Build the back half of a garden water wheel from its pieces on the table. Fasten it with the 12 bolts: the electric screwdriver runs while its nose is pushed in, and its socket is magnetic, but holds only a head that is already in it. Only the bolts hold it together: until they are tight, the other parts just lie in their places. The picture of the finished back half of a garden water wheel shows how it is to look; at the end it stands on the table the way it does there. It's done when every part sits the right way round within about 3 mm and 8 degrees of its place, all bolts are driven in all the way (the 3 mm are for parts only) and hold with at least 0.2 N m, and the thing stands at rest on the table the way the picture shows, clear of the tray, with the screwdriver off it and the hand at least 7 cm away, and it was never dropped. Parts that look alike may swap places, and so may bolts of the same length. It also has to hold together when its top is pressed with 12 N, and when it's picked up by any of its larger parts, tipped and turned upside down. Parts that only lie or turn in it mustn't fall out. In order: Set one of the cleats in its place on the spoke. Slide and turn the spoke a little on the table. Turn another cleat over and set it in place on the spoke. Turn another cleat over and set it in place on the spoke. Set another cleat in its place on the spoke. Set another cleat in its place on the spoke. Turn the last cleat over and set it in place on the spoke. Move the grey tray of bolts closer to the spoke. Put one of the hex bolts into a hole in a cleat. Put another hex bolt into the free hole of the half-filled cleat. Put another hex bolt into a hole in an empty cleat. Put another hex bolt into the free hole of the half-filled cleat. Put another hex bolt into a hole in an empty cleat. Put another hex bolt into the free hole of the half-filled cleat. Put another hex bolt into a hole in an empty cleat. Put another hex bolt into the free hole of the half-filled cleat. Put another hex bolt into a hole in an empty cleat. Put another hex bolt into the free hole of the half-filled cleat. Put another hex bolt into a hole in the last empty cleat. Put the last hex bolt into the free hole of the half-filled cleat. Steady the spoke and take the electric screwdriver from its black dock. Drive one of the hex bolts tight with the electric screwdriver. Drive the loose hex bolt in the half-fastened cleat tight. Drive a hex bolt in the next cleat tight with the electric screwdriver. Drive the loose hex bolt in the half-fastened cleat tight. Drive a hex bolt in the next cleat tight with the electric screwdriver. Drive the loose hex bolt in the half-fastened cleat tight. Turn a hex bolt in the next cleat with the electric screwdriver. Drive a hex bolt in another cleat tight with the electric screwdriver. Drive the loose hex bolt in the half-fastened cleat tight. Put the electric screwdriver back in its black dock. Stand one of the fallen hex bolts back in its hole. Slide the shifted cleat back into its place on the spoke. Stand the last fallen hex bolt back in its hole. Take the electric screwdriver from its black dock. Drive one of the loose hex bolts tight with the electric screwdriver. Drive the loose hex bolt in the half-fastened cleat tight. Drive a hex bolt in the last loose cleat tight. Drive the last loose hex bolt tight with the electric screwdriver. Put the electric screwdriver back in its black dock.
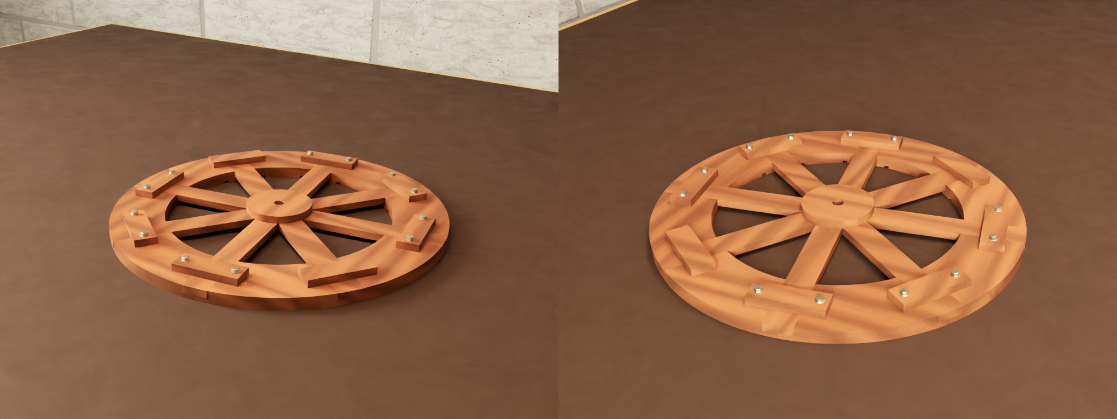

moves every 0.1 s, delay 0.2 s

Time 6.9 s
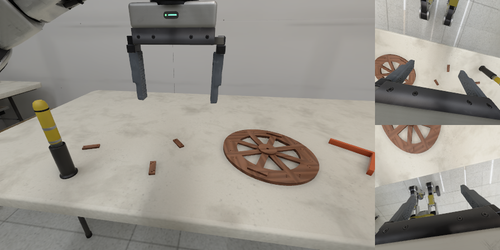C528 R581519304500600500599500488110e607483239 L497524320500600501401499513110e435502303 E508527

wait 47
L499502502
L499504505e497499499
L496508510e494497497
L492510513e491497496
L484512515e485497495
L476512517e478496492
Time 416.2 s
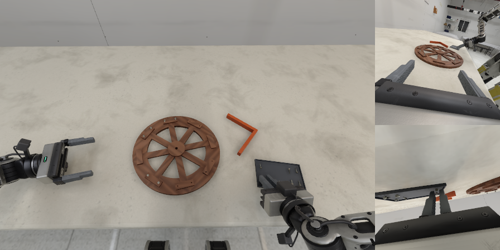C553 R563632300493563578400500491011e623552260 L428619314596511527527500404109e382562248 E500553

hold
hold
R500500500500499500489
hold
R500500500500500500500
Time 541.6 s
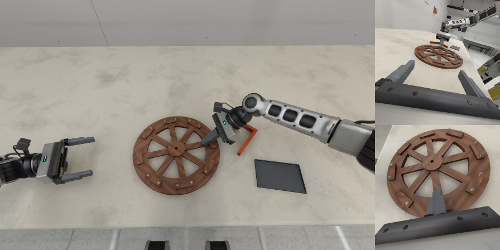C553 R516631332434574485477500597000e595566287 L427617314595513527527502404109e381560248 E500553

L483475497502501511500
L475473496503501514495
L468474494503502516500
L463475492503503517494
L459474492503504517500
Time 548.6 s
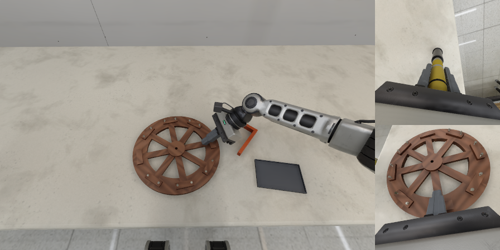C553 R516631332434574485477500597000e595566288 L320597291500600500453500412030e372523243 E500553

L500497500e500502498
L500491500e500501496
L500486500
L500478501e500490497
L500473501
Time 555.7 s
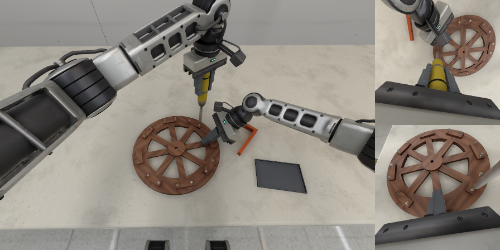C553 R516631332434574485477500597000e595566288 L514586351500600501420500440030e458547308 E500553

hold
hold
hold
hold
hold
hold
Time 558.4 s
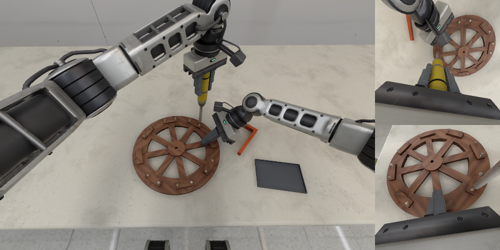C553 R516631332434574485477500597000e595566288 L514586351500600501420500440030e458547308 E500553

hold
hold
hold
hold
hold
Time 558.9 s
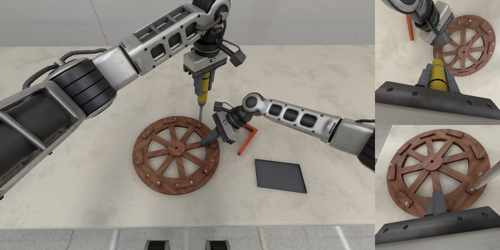C553 R516631332434574485477500597000e595566288 L514586351500600501420500440030e458547308 E500553

hold
hold
hold
hold
hold
hold
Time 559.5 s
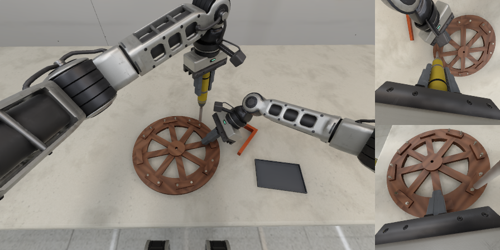C553 R516631332434574485477500597000e595566288 L514586351500600501420500440030e458547308 E500553

hold
hold
hold
hold
hold
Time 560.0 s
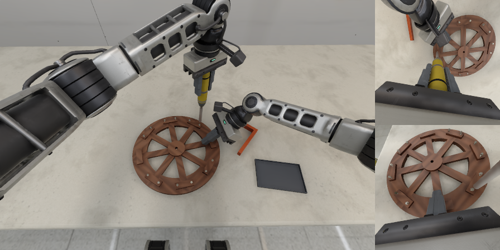C553 R516631332434574485477500597000e595566288 L514586351500600501420500440030e458547308 E500553

hold
hold
hold
hold
hold
hold
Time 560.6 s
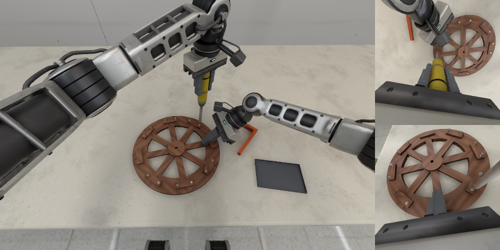C553 R516631332434574485477500597000e595566288 L514586351500600501420500440030e458547308 E500553

hold
hold
hold
hold
hold
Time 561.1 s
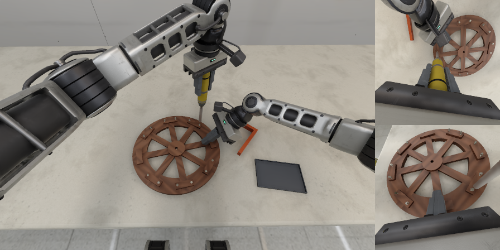C553 R516631332434574485477500597000e595566288 L514586351500600501420500440030e458547308 E500553

hold
hold
hold
hold
hold
hold
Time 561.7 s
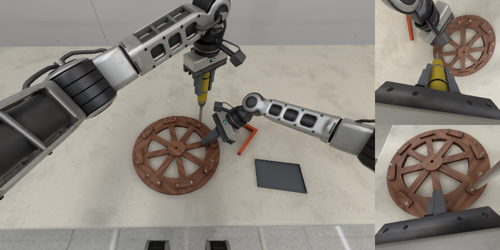C553 R516631332434574485477500597000e595566288 L514586351500600501420500440030e458547308 E500553

hold
hold
hold
hold
hold
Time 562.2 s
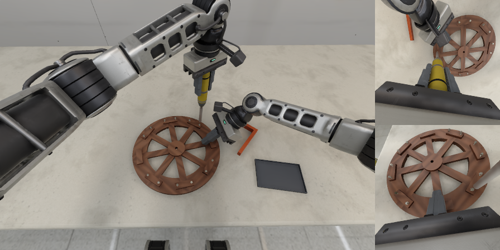C553 R516631332434574485477500597000e595566288 L514586351500600501420500440030e458547308 E500553

hold
hold
hold
hold
hold
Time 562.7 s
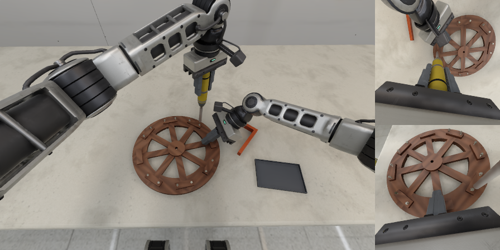C553 R516631332434574485477500597000e595566288 L514586351500600501420500440030e458547308 E500553

hold
hold
hold
hold
hold
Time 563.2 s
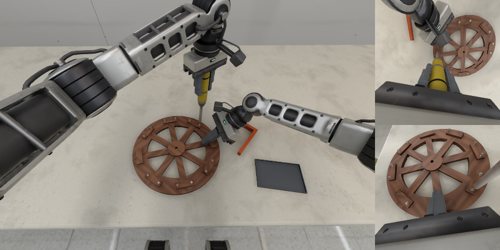C553 R516631332434574485477500597000e595566288 L514586351500600501420500440030e458547308 E500553

hold
hold
hold
hold
hold
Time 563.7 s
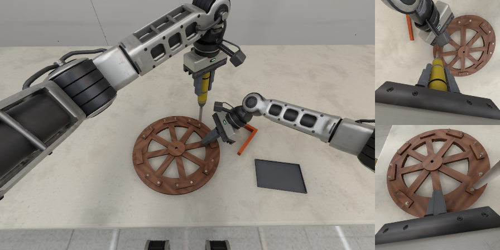C553 R516631332434574485477500597000e595566288 L514586351500600501420500440030e458547308 E500553

hold
hold
hold
hold
hold
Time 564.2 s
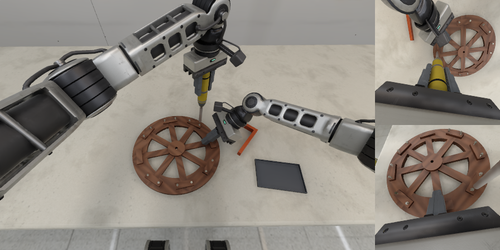C553 R516631332434574485477500597000e595566288 L514586351500600501420500440030e458547308 E500553

hold
hold
hold
hold
hold
hold
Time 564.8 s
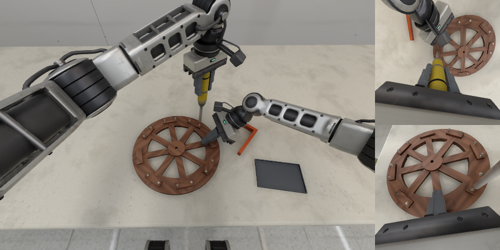C553 R516631332434574485477500597000e595566288 L514586351500600501420500440030e458547308 E500553

hold
hold
hold
hold
hold
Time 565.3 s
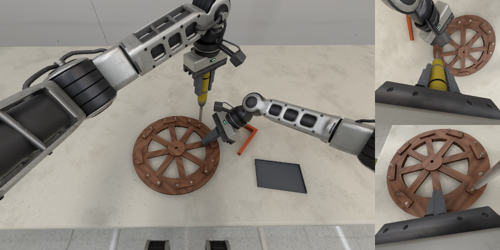C553 R516631332434574485477500597000e595566288 L514586351500600501420500440030e458547308 E500553

hold
hold
hold
hold
hold
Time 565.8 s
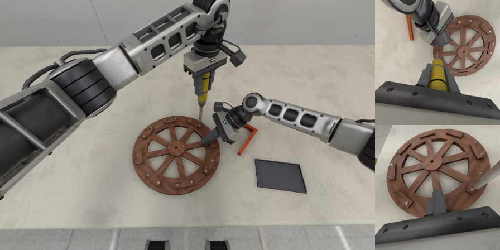C553 R516631332434574485477500597000e595566288 L514586351500600501420500440030e458547308 E500553

hold
hold
hold
hold
hold
hold
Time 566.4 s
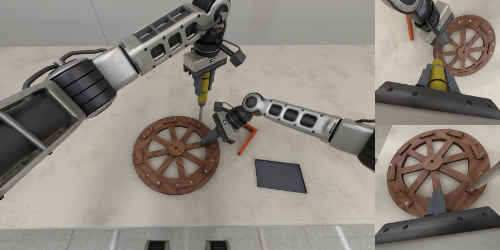C553 R516631332434574485477500597000e595566288 L514586351500600501420500440030e458547308 E500553

hold
hold
hold
hold
hold
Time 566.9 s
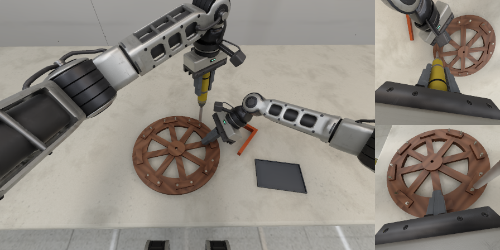C553 R516631332434574485477500597000e595566288 L514586351500600501420500440030e458547308 E500553

hold
hold
hold
hold
hold
hold
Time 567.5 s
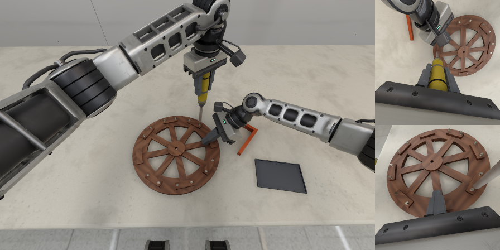C553 R516631332434574485477500597000e595566288 L514586351500600501420500440030e458547308 E500553

hold
hold
hold
hold
hold
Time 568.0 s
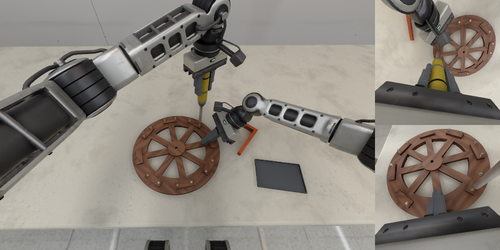C553 R516631332434574485477500597000e595566288 L514586351500600501420500440030e458547308 E500553

hold
hold
hold
hold
hold
hold
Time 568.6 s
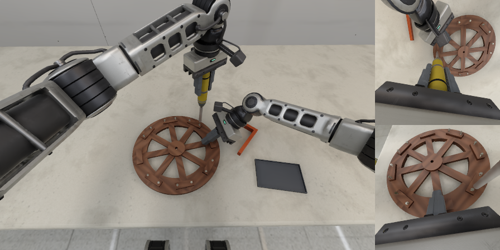C553 R516631332434574485477500597000e595566288 L514586351500600501420500440030e458547308 E500553

L500500501
L500502501
L500504501
L499505501
L499505501
L500505501
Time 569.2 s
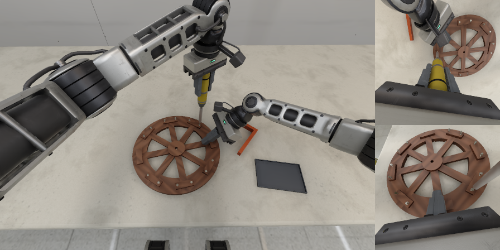C553 R516631332434574485477500597000e595566288 L514588351500600501420500440030e458547307 E500553

L500506501
L500505501
L500504501
L500504501
L501504501
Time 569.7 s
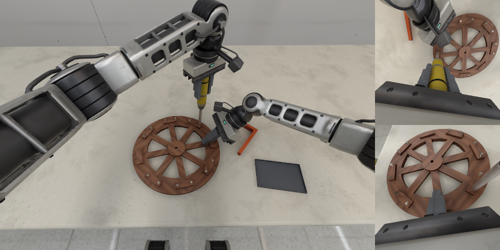C553 R516631332434574485477500597000e595566288 L513591352500600501420500440030e458548307 E500553

L500505500
L500505500
L500507500
L500508500
L500508500
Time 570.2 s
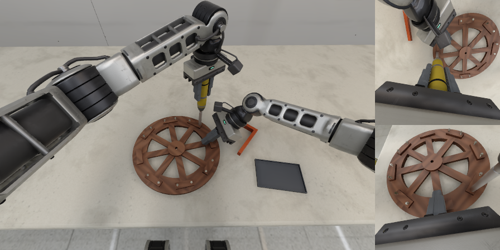C553 R516631332434574485477500597000e595566288 L514593351499600500420500440030e458549307 E500553

L500508501
hold
L499508501
hold
hold
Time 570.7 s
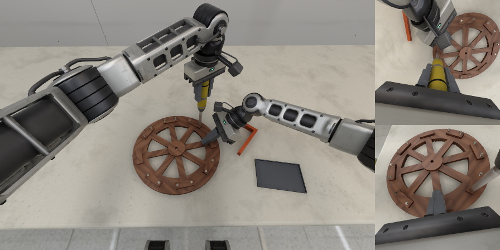C553 R516631332434574485477499597000e595566288 L514593352499600501420500440030e458549307 E500553

hold
L499508501
hold
L499509501
hold
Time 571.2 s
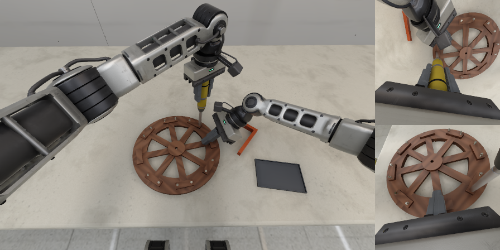C553 R516631332434574485477499597000e595566288 L514593352499600501420500440030e458549307 E500553

hold
hold
hold
L500509501
hold
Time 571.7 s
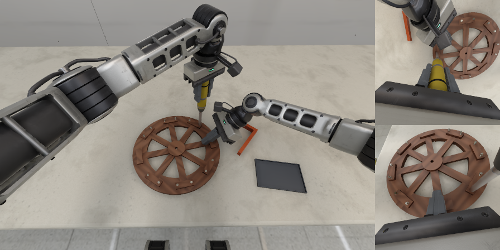C553 R516631332434574485477499597000e595566288 L514593352499600501420500440030e458549307 E500553

hold
hold
L499508501
L498508500
hold
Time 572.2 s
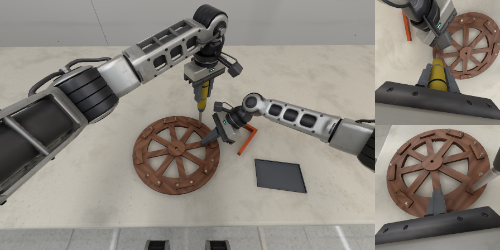C553 R516631332434574485477499597000e595566288 L514594352499600501420500440030e458549307 E500553

hold
hold
L499508501
hold
hold
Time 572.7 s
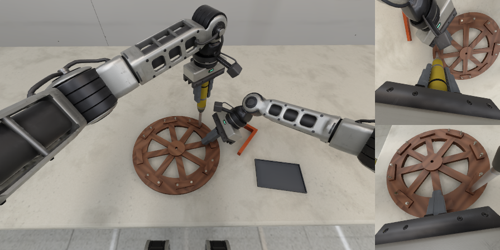C553 R516631332434574485477499597000e595566288 L513594351500600501420500440030e457550307 E500553

hold
L500508501
hold
hold
L499508500
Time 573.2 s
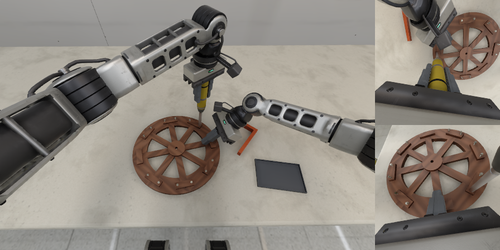C553 R516631332434574485477499597000e595566288 L514594351499600501420500440030e458550307 E500553

hold
hold
hold
hold
hold
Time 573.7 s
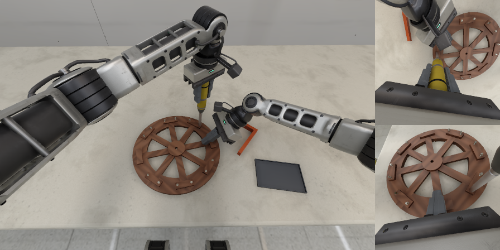C553 R516631332434574485477500597000e595566288 L514594351499600501420500440030e457550307 E500553

L500507501
hold
L500507501
hold
hold
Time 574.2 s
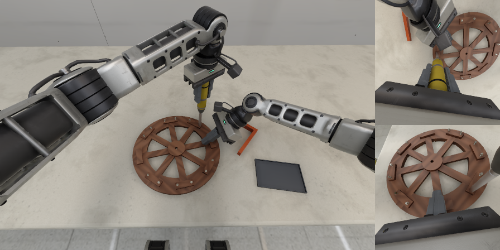C553 R516631332434574485477500597000e595566288 L514594351499600501420500440030e458550307 E500553

L500507500
hold
hold
hold
hold
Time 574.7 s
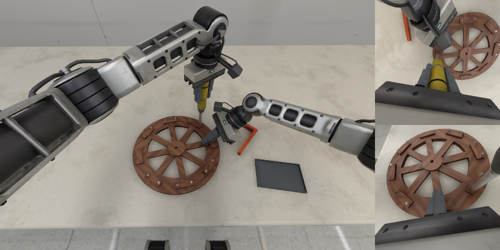C553 R516631332434574485477500597000e595566288 L514594351499600501420500440030e458550307 E500553

hold
hold
hold
hold
hold
hold
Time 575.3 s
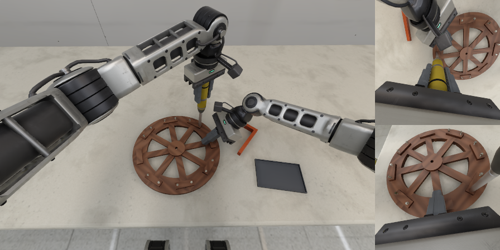C553 R516631332434574485477500597000e595566288 L514594351499600501420500440030e458550307 E500553

hold
hold
hold
hold
hold
hold
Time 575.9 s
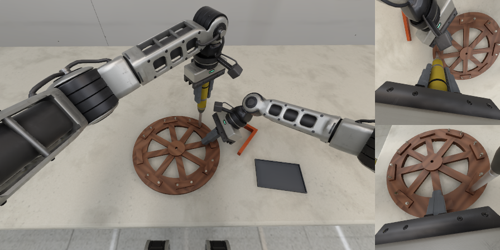C553 R516631332434574485477500597000e595566288 L514594351499600501420500440030e458550307 E500553

hold
hold
hold
hold
hold
hold
